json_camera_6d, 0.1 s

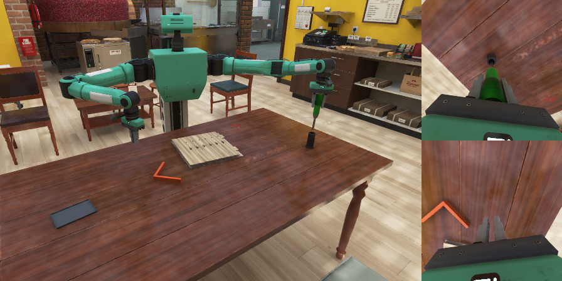R -369 3 1358, -1 89 45, -81 -27 52, 12. L 572 -188 1495, -2 89 45, -98 -10 16, 37. Base. Camera 747, 1 -89 -45
{"right": {"position": [-0.369, 0.003, 1.358], "rotation": [-0.588, 0.358, -0.726, -0.809, -0.273, 0.521], "gripper": 0.012}, "left": {"position": [0.572, -0.188, 1.495], "rotation": [-0.187, 0.440, -0.879, -0.982, -0.099, 0.159], "gripper": 0.037}, "base": [0.000, 0.000, 0.000]}

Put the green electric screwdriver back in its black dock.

{"right": {"position": [-0.368, 0.002, 1.358], "rotation": [-0.588, 0.357, -0.726, -0.809, -0.273, 0.520], "gripper": 0.012}, "left": {"position": [0.572, -0.183, 1.498], "rotation": [-0.187, 0.440, -0.879, -0.982, -0.099, 0.159], "gripper": 0.000}, "base": [0.000, 0.000, -0.001]}
